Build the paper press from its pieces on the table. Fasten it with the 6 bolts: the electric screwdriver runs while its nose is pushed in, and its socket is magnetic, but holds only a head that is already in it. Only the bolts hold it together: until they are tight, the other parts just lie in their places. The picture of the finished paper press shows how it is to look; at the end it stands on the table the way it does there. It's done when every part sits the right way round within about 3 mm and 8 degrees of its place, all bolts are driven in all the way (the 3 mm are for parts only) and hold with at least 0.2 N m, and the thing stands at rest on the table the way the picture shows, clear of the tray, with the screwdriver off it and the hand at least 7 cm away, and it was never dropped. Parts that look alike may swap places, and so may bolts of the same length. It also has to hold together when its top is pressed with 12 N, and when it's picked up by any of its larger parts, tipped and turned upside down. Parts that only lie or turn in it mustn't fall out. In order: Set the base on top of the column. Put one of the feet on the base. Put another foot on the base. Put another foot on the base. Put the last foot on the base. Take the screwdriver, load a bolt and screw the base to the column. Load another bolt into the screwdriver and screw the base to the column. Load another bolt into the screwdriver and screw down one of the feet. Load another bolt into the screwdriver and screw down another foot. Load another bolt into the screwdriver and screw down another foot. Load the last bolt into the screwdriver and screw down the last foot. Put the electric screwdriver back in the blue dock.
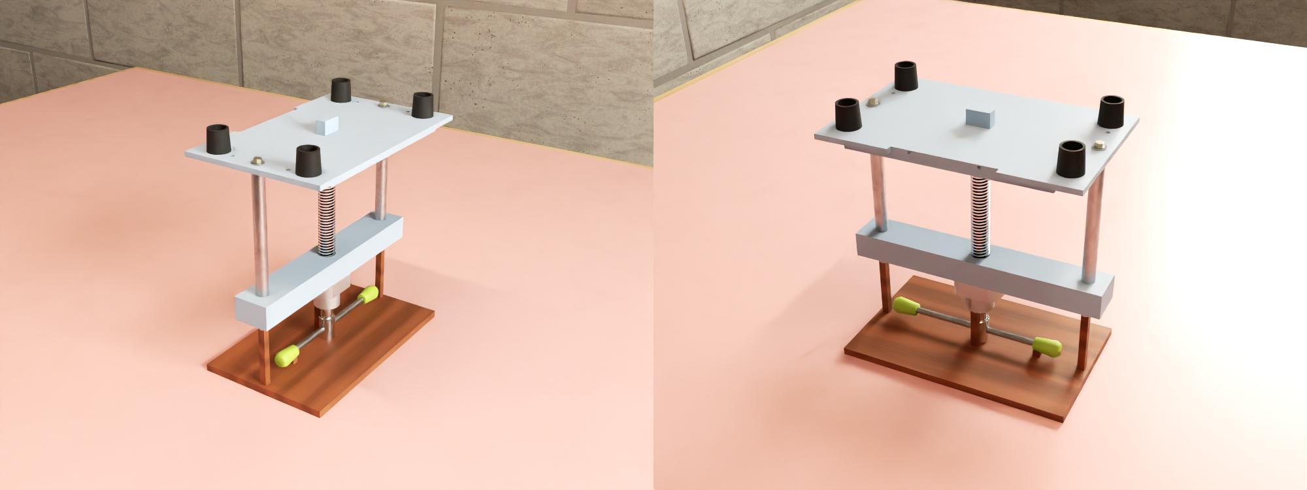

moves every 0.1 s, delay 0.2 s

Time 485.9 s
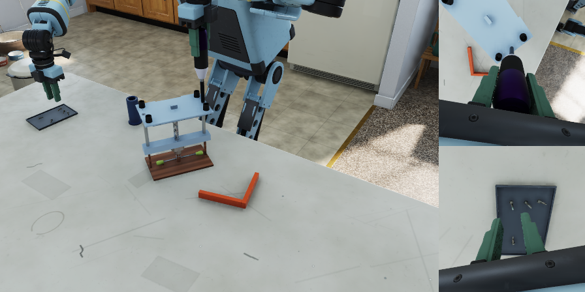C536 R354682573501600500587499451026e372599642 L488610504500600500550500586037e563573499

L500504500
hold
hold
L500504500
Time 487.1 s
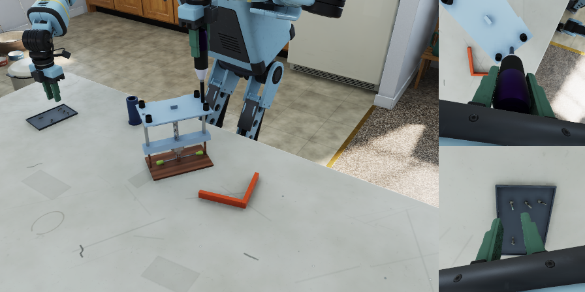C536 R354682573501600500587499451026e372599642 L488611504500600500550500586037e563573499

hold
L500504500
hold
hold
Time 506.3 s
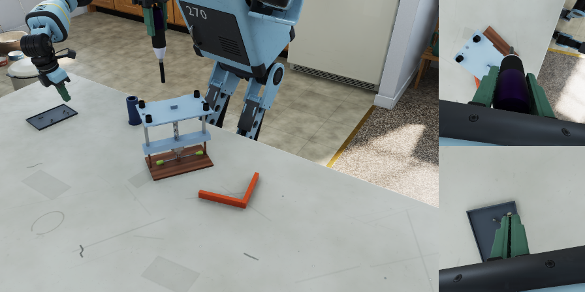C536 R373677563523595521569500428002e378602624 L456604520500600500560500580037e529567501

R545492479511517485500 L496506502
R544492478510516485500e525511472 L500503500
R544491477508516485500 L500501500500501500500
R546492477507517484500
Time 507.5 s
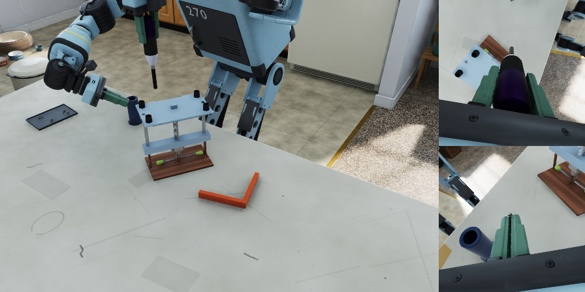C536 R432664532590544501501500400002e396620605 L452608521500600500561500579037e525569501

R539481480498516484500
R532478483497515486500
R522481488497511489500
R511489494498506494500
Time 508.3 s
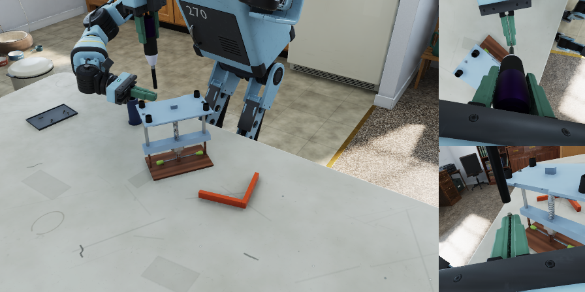C536 R452652521595515473472500404002e395630612 L453608521500600500561500579037e525569501

hold
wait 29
L499500501
L498502501
L497505501
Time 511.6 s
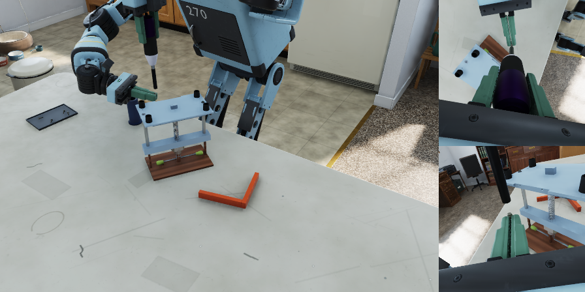C536 R453652521595515473472500404002e395630612 L452608521500600500561500579037e525569501

L498509501
L500512501
R500499500 L501510500
L500507500
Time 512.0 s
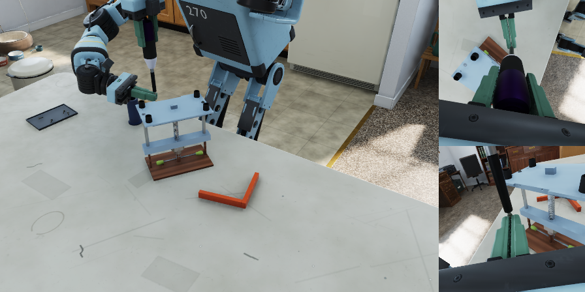C536 R453653522595515473472500404002e395630612 L452612522500600500561500579037e525571501

L500505500
R500496500499500499500
L500500500
L501497500
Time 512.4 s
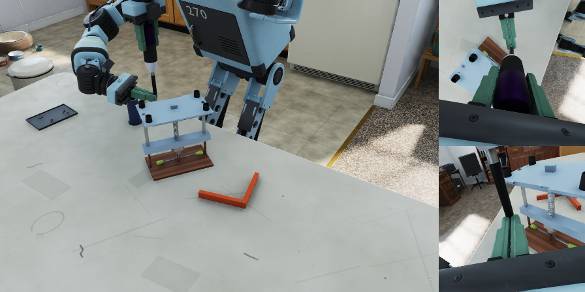C536 R453653522595516473472500404001e395630612 L452614522500600500561500579037e525572501

R500498500
hold
hold
L500500500
hold
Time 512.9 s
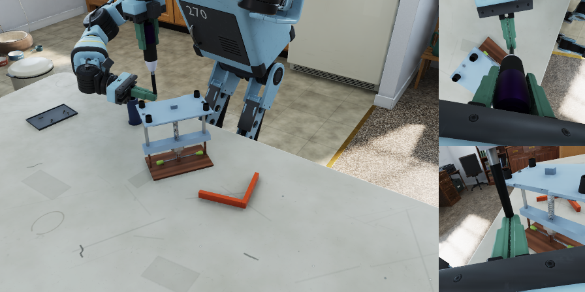C536 R453652521595515473472500404001e395630612 L452613522500600500561500579037e525571501

hold
hold
hold
hold
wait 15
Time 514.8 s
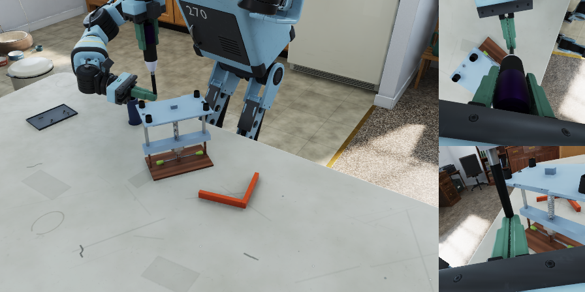C536 R453652521595515473472500404001e395630612 L452613522500600500561500579037e525571501

hold
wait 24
R500500500500500500514
hold
hold
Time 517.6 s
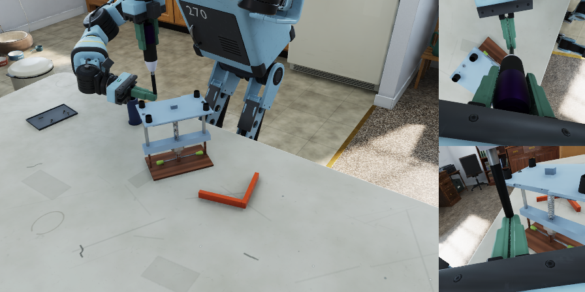C536 R453652521595515473472500404001e395630612 L452613522500600500561500579037e525571501

hold
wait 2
R498500501 L500496500
R492498503500502501500 L500490500
R484495505501506503504 L499483498500499500500
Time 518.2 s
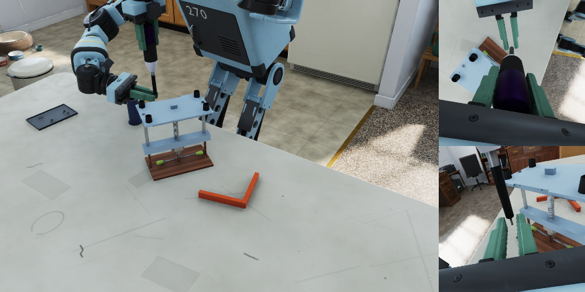C536 R453652521595515473472500404015e395630612 L452613522500600500561499579037e525571501

R473491509503512508500 L498475491500498500500
R463489512505517512500e462472538 L498469483500497500500e500485505
R455491515507521513500 L497472470500496501500
R451497516509523514500 L497480459500496501500
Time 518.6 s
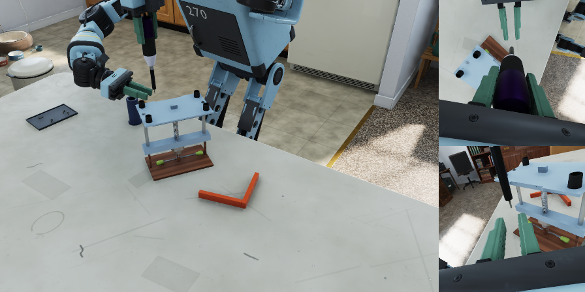C536 R444650524589524461460500408019e384623624 L451605519500600501560499580037e524567502

R450503516510523513500 L497493453500496500500
R450504516511524513505 L496501451499495500500
R451508518513524512500e486443522 L496508458499496500500e494503501
R452509519514524511500 L496510467499497500500
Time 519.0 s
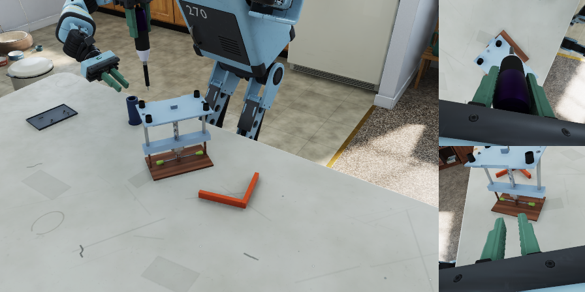C536 R422649531564547439431501428021e372605640 L450598501500600501555499584037e523567503

R454511519515523509500 L498508479499498500500
R455511518515523507500 L499504491
R455514517516523506500 L499501498500499500500
R455515517517524506504e516456482 L500500500
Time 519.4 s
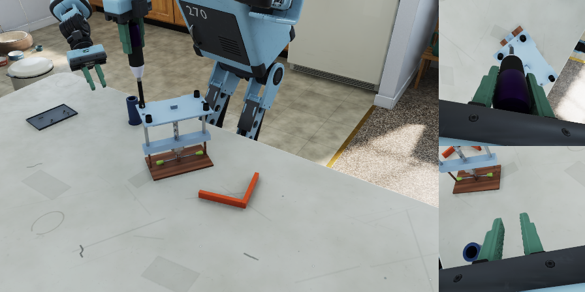C536 R402653539533568434410501456024e371579643 L448602489500600500551500586037e522568503

R454516517518525505500e510477488
R454517517518525503500e502499495 L500499500
R453515516518524501500e497512498 L499497500
R454520518519524499500e494524498 Le500500500
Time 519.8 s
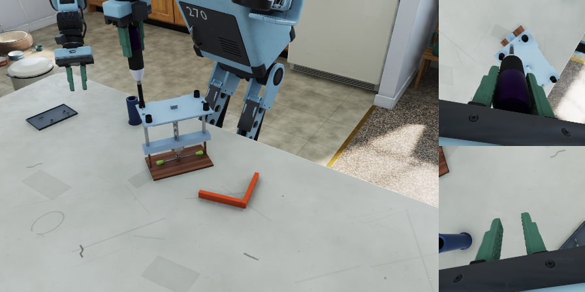C536 R382659547505584446400501491028e375568639 L448602488500600501550500586037e521568503

R455515514517524498500e495527496
R458520516517524496503e496532493
R459527518517524494500
R460528516516524493496
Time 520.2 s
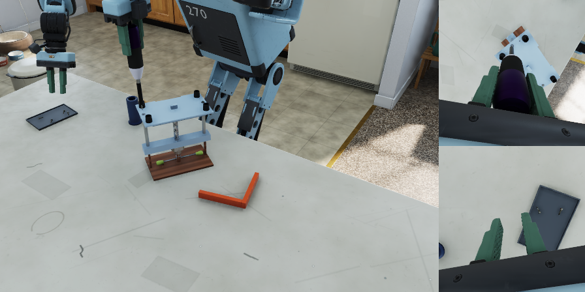C536 R362666554492595470404501527028e373580638 L448602488499600500550500586037e522568503

R466521510513522494500
R475526510511519494500
R485519506507512495500
R494509502504506498500
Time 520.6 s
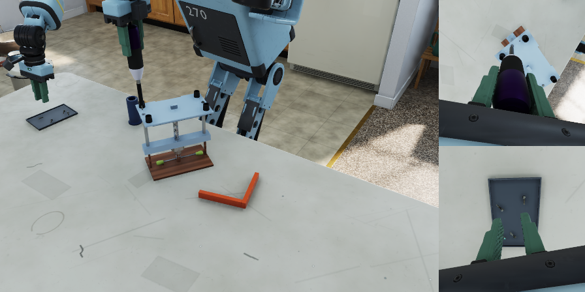C536 R346678560497600494419501558026e376593627 L448603488500600500550500586037e521569503

R498503500
R499502501501501500500
hold
R500500500
